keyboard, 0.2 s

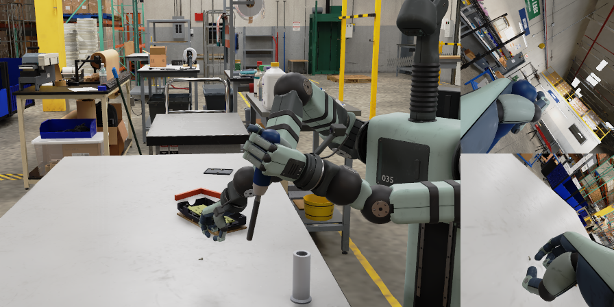R -47 498 1271, -6 100 6, -68 -9 73, 6, tips 14 26 90, 15 53 92, 6 37 62, -8 34 55. L 20 168 914, -81 -43 39, 39 11 92, 0, tips 30 -53 87, 16 -30 65, 5 -27 63, -7 -23 60. Base. Camera 589, 0 22 98, 100 1 0

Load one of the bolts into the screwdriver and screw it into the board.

R> a5 f7 w14 e8
